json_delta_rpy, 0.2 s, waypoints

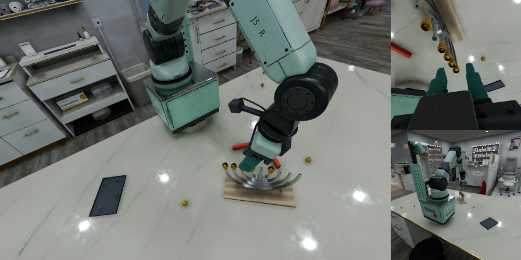R 444 -46 951, -29 -20 -94, 57 -82 0, 34. Camera 637 -253 1330, -67 29 -68, 51 84 -15

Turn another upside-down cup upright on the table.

{"arm": {"position": {"x": -26.0, "y": -42.8, "z": -10.0}, "rotation": {"roll": 3.6, "pitch": -5.8, "yaw": -8.2}, "grip": 0.30}}
